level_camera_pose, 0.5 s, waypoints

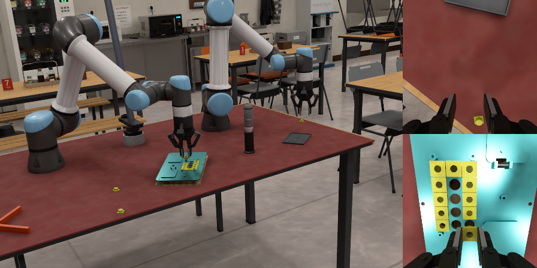R -100 599 1698, 0 100 0, -99 0 11, 19. L 462 582 2141, 1 100 0, -97 0 25, 36. Camera 1427, -2 30 95, 100 6 0
R475650675500600500401500511019 L616646785501600500403500525036

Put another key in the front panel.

R475650675500600500401500511013 L616650807501600501401501511036
